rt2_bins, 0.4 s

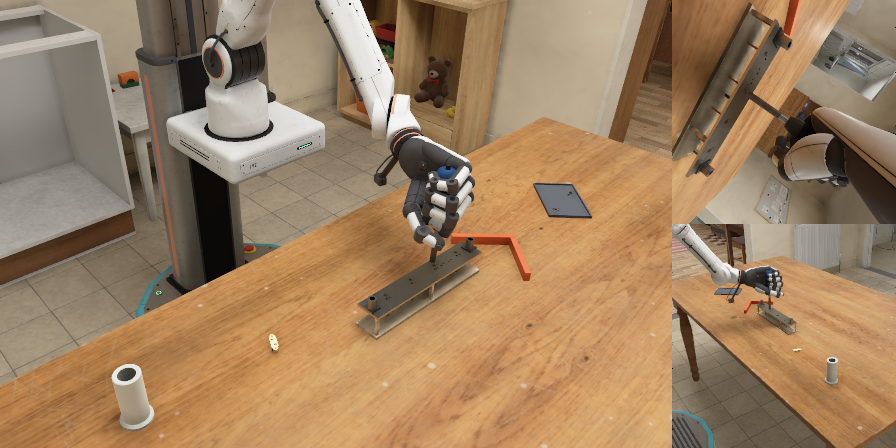R 749 -118 171, 46 -87 -18, 86 48 -18, 0, tips 49 91 146, 29 59 91, 8 55 93, -14 50 86, -30 49 81. Base. Camera 1228 -779 717, -60 58 -55, 69 73 1

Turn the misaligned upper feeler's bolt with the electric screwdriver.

0 114 125 129 128 126 83 255 128 128 128 128 128 128 128 128 128 128 128 128 128 128 128 128 128 128
